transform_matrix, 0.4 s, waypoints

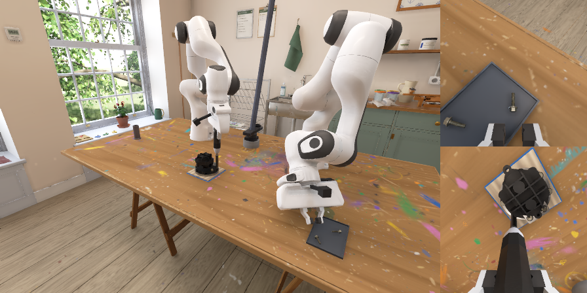R 404 24 952, 0 0 -100, -62 -78 0, 30. L 555 482 811, 55 45 -71, 64 -77 0, 16. Camera 1137 532 1252, -77 -52 -37, -56 83 0
right matrix: 0.785 -0.620 0.002 0.404 -0.620 -0.785 0.000 0.024 0.001 -0.001 -1.000 0.952; gripper: 0.030
left matrix: 0.544 0.635 0.548 0.555 0.451 -0.772 0.447 0.482 0.707 0.004 -0.707 0.811; gripper: 0.016

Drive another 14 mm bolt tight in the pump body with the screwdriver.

right matrix: 0.784 -0.620 0.001 0.404 -0.620 -0.784 0.004 0.023 -0.002 -0.004 -1.000 0.946; gripper: 0.000
